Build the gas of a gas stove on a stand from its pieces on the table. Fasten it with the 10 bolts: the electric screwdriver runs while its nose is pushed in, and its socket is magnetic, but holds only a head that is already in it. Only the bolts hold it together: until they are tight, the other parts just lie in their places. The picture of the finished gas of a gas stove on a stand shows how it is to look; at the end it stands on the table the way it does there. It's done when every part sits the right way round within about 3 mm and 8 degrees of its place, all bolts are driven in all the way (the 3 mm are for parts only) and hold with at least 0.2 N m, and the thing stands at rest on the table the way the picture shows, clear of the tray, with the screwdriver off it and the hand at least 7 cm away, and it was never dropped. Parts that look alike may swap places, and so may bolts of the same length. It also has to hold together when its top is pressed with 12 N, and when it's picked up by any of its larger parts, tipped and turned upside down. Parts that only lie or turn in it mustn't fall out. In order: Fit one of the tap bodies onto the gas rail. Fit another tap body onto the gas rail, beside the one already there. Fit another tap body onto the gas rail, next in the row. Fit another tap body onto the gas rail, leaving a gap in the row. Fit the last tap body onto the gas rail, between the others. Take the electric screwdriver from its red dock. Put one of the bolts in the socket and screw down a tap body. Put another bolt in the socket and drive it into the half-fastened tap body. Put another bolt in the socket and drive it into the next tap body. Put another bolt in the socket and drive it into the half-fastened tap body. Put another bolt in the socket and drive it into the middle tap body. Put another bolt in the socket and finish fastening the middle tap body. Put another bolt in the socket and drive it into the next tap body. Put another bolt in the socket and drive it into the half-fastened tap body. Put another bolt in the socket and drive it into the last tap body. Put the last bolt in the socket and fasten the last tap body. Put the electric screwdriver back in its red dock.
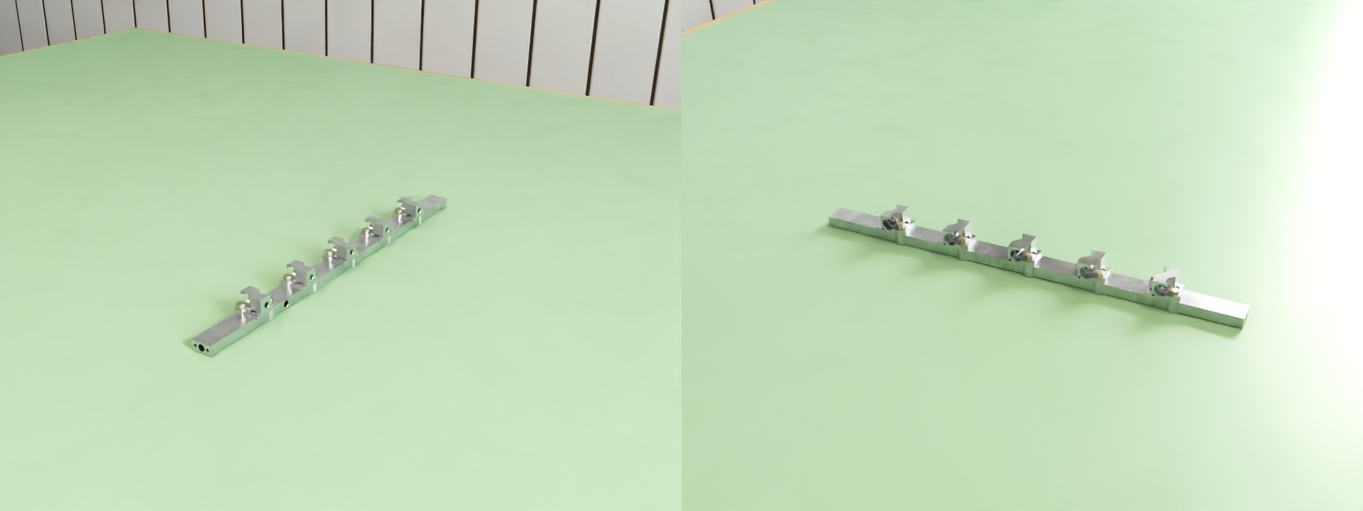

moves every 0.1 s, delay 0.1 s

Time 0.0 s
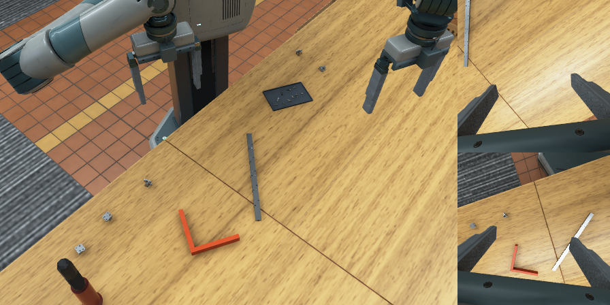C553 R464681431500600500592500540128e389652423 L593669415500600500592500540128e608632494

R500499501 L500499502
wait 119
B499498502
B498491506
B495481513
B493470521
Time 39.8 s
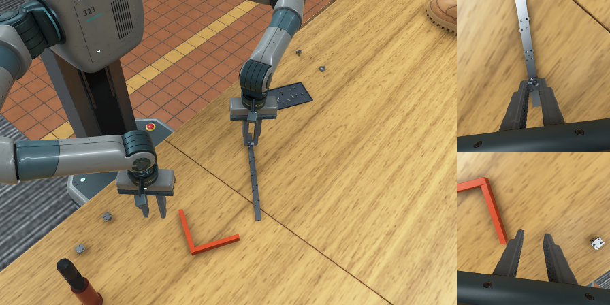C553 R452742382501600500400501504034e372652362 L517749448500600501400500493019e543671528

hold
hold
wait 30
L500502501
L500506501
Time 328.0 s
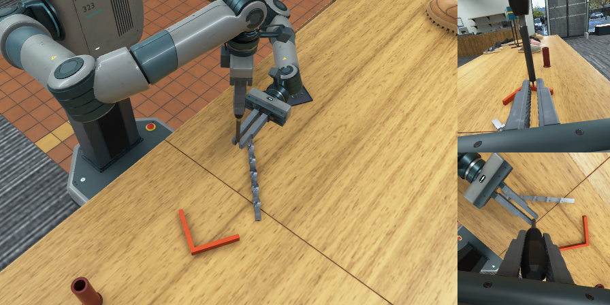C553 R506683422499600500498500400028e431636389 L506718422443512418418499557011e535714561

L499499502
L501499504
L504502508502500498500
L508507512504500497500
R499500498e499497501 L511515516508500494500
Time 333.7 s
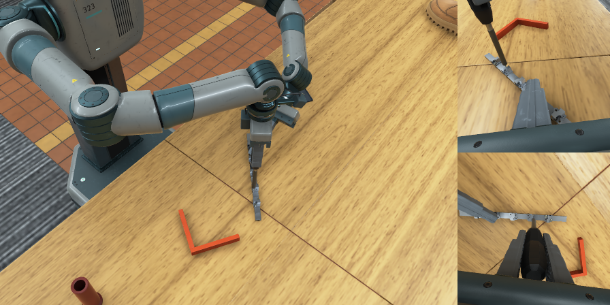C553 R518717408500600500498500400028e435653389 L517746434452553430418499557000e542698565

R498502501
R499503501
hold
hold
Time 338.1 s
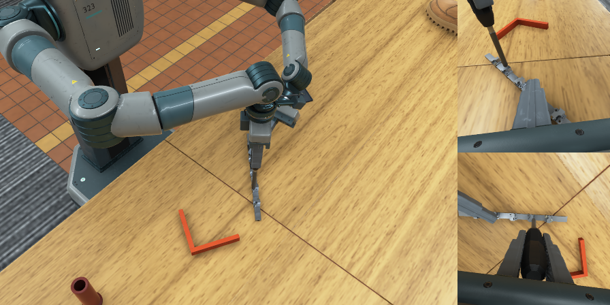C553 R518718408500600500498500400028e435654388 L517746434452553430418499557000e542698565

R500499501
hold
R498499501
hold
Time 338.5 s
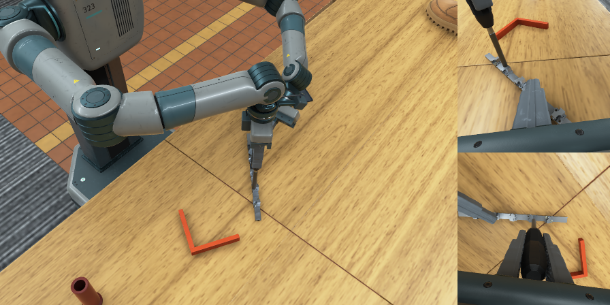C553 R518718408499600500498500400028e436654389 L517746434452553430418499557000e542698565

hold
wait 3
R498499500
R498501501
R498504501
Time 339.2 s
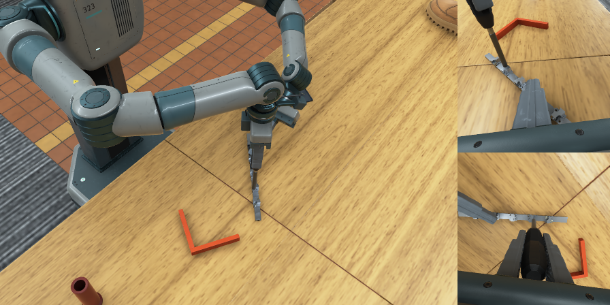C553 R518718408499600500498500400028e435654389 L517746434452553430418499557000e542698565

R498506501
R498508501
R499509501
R499509501
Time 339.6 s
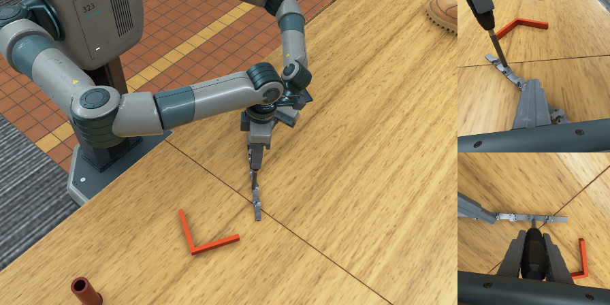C553 R518719409500600499498499400028e435655389 L517746434452553430418499557000e542698565

R498507500
hold
hold
hold
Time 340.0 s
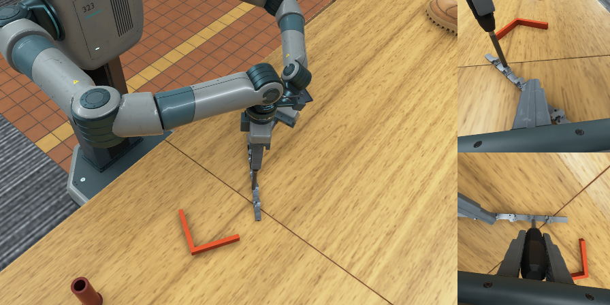C553 R518720409500600499498499400028e436655389 L517746434452553430418499557000e542698565

R498507500
L499500501
L498503502
L498505502
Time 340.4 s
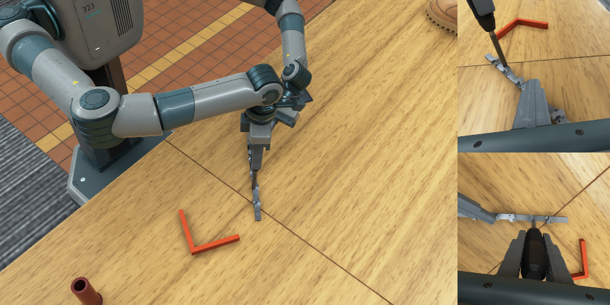C553 R518720408500600499498499400028e435655389 L517746434452553430418499557000e542698565

L498505501
L499504501
L499504501
R498506500 L499504501
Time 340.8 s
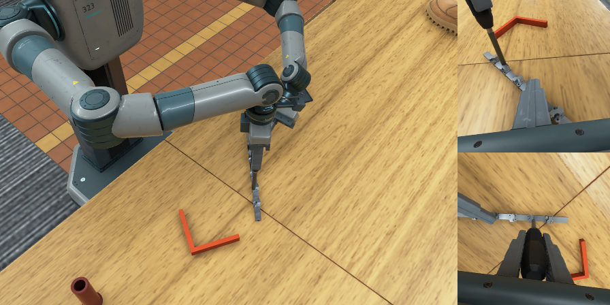C553 R518720408500600499498499400028e435655389 L517747435452553430418499557000e541699565

L499504500
L499505500
L499506500
R499505499 L499507500
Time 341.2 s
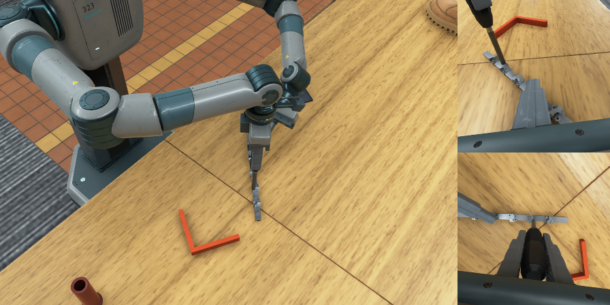C553 R518720409500600499498499400028e435656388 L517748435452552430418500557000e541700565

R499506499 L499508500
hold
R499505500
hold
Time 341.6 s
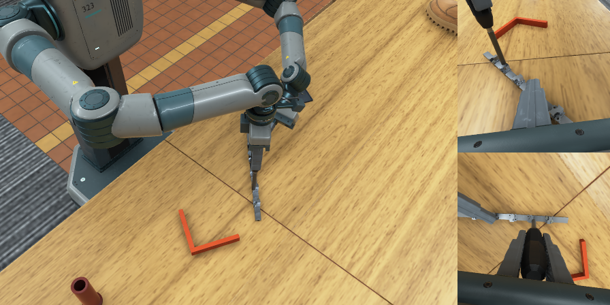C553 R518720408500600500498500400028e435656389 L517748435451552430418500557000e541701566

hold
R499505500
hold
R499505500
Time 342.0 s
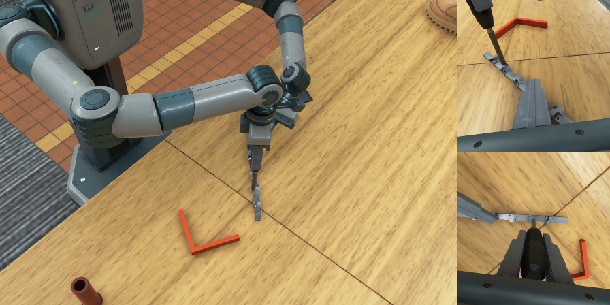C553 R518720408500600500498500400028e436656389 L517748435451551429418500557000e541701566

hold
R499505501
hold
hold
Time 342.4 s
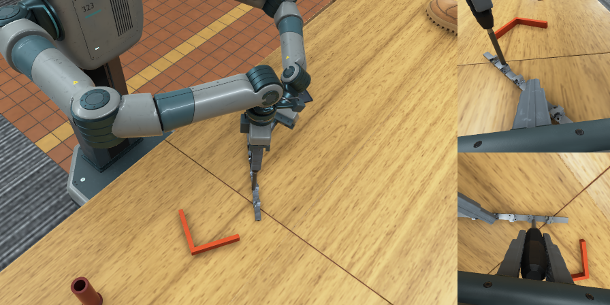C553 R518721408500600499498499400028e436656389 L517748435451551429418500557000e541701566

R498505500
hold
hold
hold
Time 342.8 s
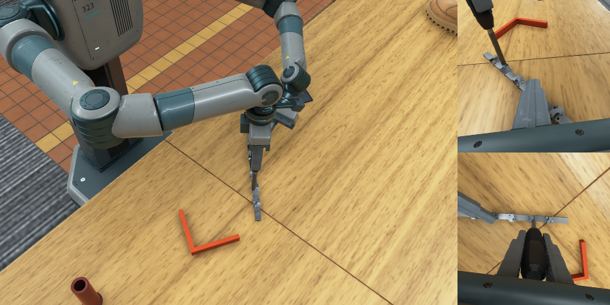C553 R518721409500600499498499400028e435656389 L517748435451551429418500557000e541701565

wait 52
R499504500
R499501500
R499498500
R499496501
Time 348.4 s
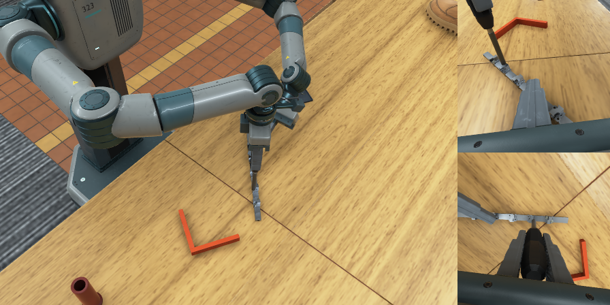C553 R518720408500600499498499400028e435656389 L517748435451551429418500557000e541701565

R499495501
R499494501
R500492500
R500490500
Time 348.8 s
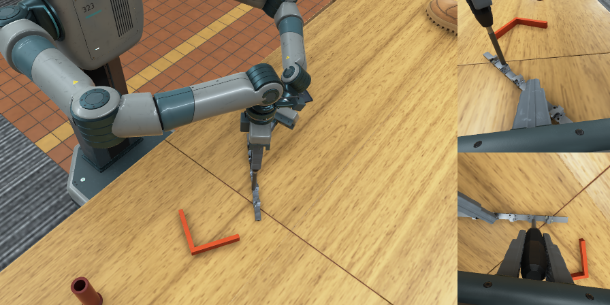C553 R518720409500600499498499400028e435655389 L517748435451551430418499557000e541701566

R500486500 L499507501
R499484500 L498505501
R498478501 L498500502
R495470505 L498493503
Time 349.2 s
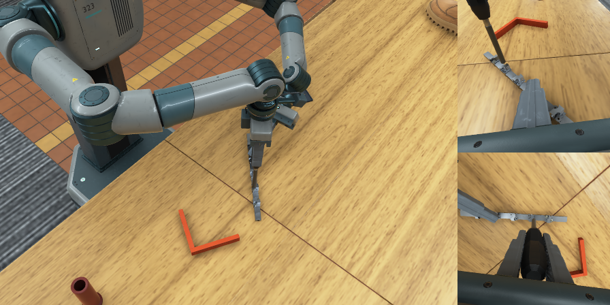C553 R518716409500600500498500400028e436654389 L517748434451551429418500557000e541701566

R492462511 L499485505502501497500
R489453519 L502478509501504493500
R485447525 L505476515500508487514
R483443530 L509481523499513480507
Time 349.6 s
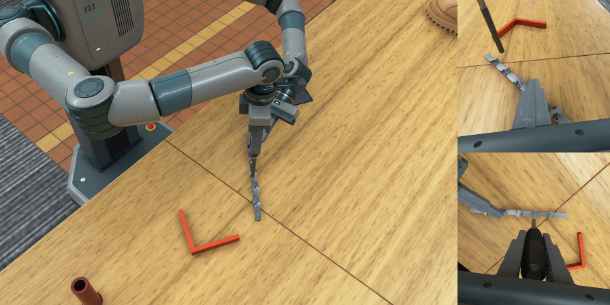C553 R516705412500600500498500400028e435648389 L517744436452554431419502558000e542698567

R481443532 L512489531499518473505e506472511
R481446531 L515495538499523468500
R482452527 L517500542499527465504
R485463521e496475506 L520504545500530465500
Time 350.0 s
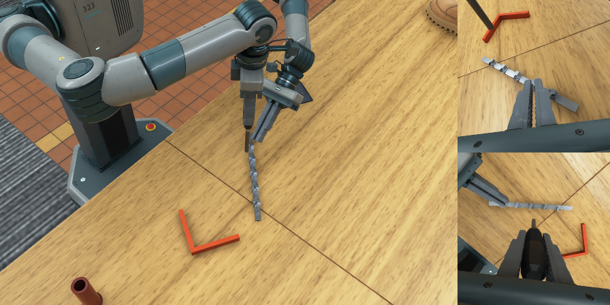C553 R511688421500600500498500400028e434638391 L521740445457566439434523572010e544689570

R489475513 L521505546501532465500
R493486508 L521504546502534466500
L519502546504535468500
L519502546505537469500
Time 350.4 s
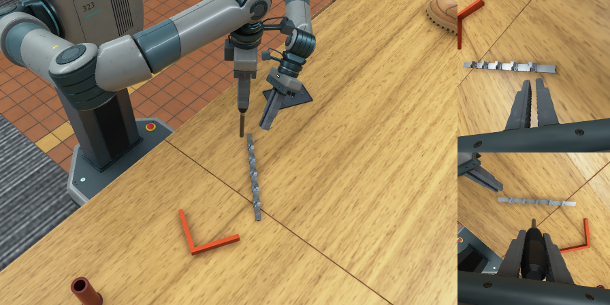C553 R508681426500600500498500400028e432631392 L527742459466581452473540588010e545682575

R498497500 L519502546506538471505e502480506
L520503547507539473500
L520502548509540475497
L521502550510540477500
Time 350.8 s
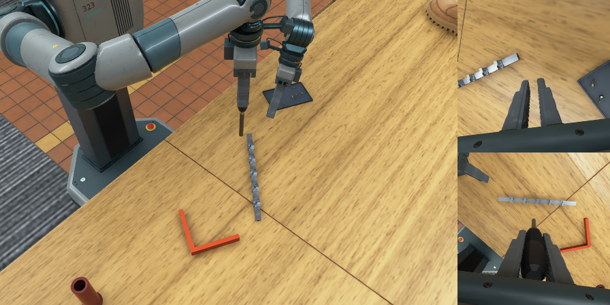C553 R508680426500600500498500400028e432631392 L533743473477592469522536591015e545676579

L520500549511541479500
L520500548512540481500
L519501544513538483500
L516505537512533486500
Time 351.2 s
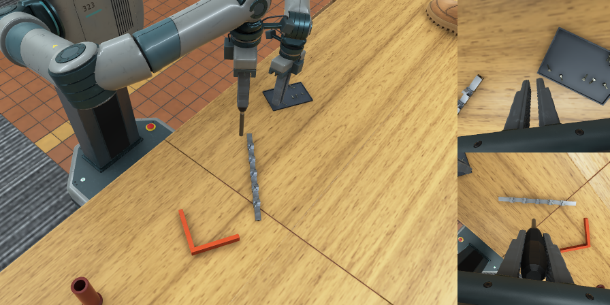C553 R508680426500600500498500400028e432631392 L539743488490599487564517575012e545672582

L513510529510527490500e501495498
Re500499501 L509515520507518493500
L505518512505511496500
L503515506
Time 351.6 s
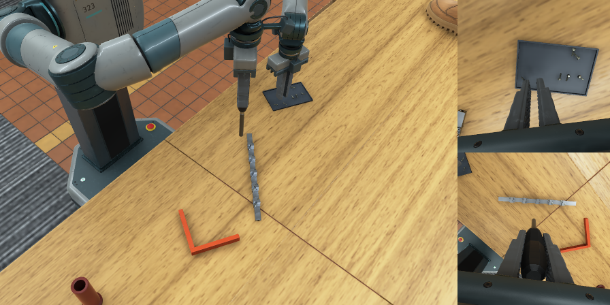C553 R508680426500600500498500400028e432631392 L544747497498600499583502556012e545670582

L500512502
R498499500 L499507500
hold
hold
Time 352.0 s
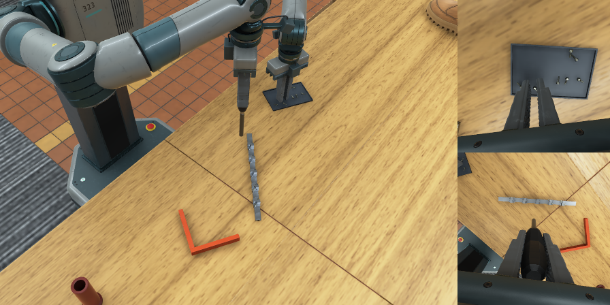C553 R508680426500600500498500400028e432630392 L544751498499600501585500553012e545671582

hold
L499499500
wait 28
L499499500
L500501499
L500503499
L500506499
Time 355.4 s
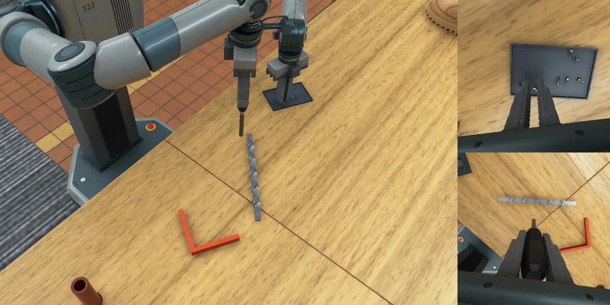C553 R508680426500600500498500400028e432630392 L544751498500600500585500553012e545671582

L500507499
L500507499
L500505499
hold
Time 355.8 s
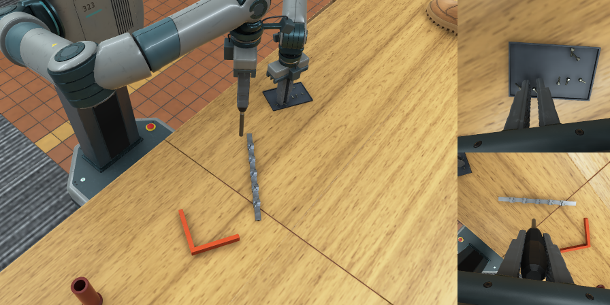C553 R508680426500600500498500400028e432630392 L545754497500600501585500553012e545672581

hold
hold
L498499500500500500496
hold
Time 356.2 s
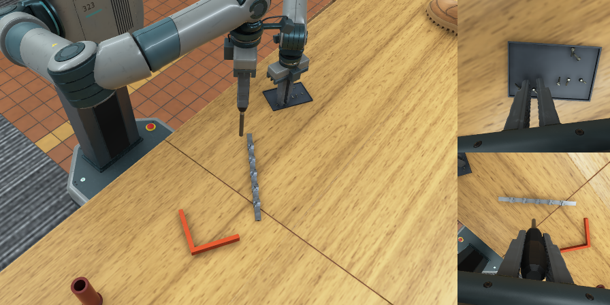C553 R508680426500600500498500400028e432630392 L545754497500600501585500553012e545673581

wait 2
L498499501
L497499505
L496500509
L495500512
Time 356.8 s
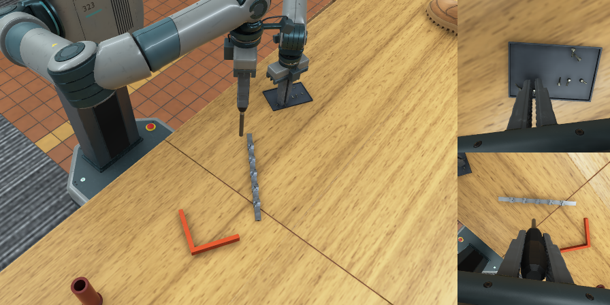C553 R508680426500600500498500400028e432630392 L545754497499600501585500553007e545673581

L494500513
L494499511
L495498509
hold
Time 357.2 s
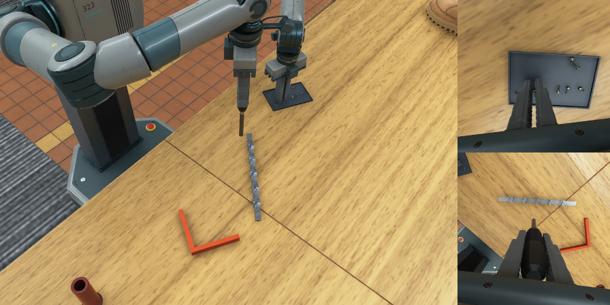C553 R508680426500600500498500400028e432630392 L543754501499600500585500553007e544673585

L498498503500500500503
hold
L498498500
L498495500
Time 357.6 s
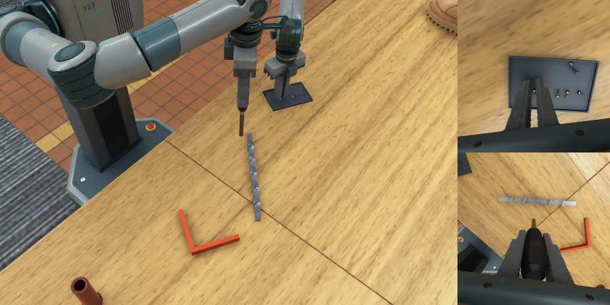C553 R508680426500600500498500400028e432630392 L543754503499600500585500553009e544673586

L499493500
L501490499500496499500
L504489497500492499500
L507491494500485500500
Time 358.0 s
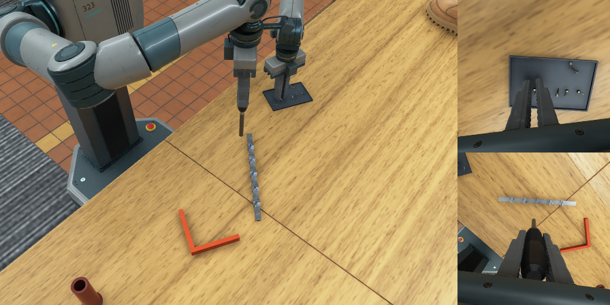C553 R508680426500600500498500400028e432630392 L543753502499600500584500554009e544672586

L510494492500481500500
L511496491500478500500
L511496491500478500500
L508496491500480499500
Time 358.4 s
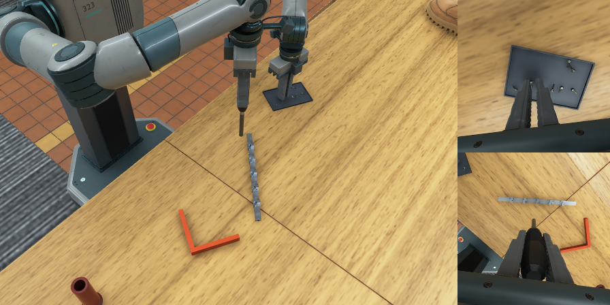C553 R508680426500600500498500400028e432630392 L546751500499600500574500567009e544672584

L506497492500485499500
hold
hold
L500499499500498500500
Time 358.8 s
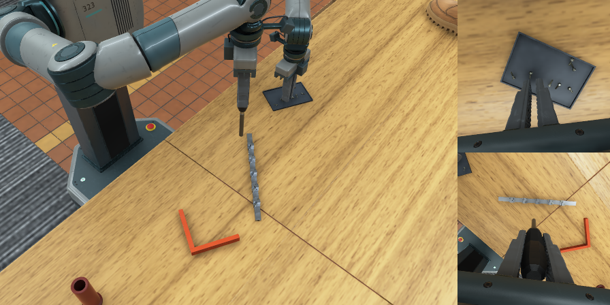C553 R508680426500600500498500400028e432630392 L548750498500600500561500579009e545672582

L499499500
hold
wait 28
L498499500500501500500
L498499500500505500500
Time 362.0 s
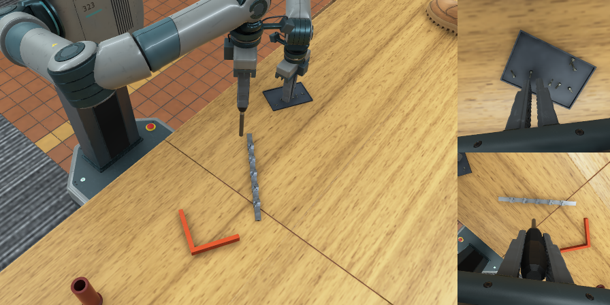C553 R508680426500600500498500400028e432630392 L549750498500600500559500581009e545672582

L497500500500510500500
L495501500500516500500
L493502499500520500500
L492503499500522500500
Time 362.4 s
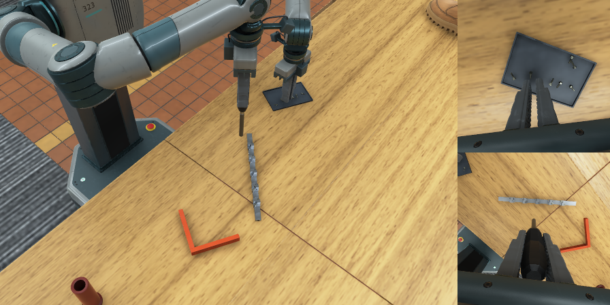C553 R508680426500600500498500400028e432630392 L548751498499600500568500574009e545672582

L493504499500521500500
L495506500500517500500
L496507500500511500500
L497507500
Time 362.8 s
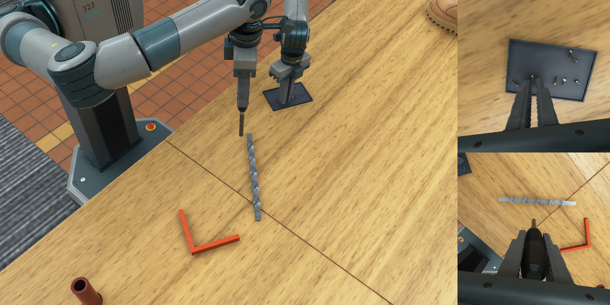C553 R508680426500600500498500400028e432630392 L546753498500600500581500558009e545673581

L498506500
hold
hold
L499500500500500500491
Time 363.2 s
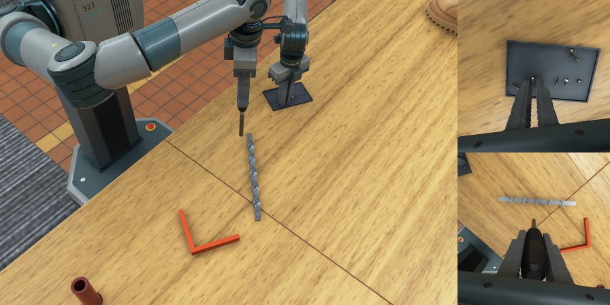C553 R508680426500600500498500400028e432630392 L546755497499600500583500555009e545674581

hold
hold
hold
hold
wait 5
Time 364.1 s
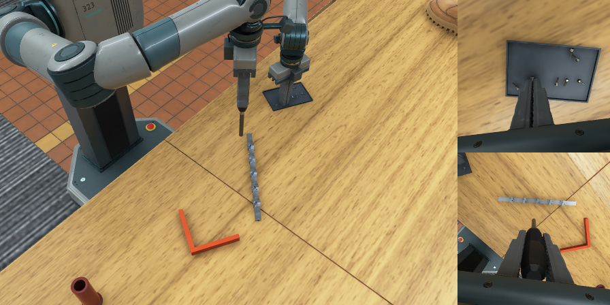C553 R508680426500600500498500400028e432630392 L546755497499600500583500555002e545674581

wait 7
L499499500
L499496501
R497499500 L499490500
L498483499499499500500
L495477495498497502500
L492474489497493505500
L487473481495488510500
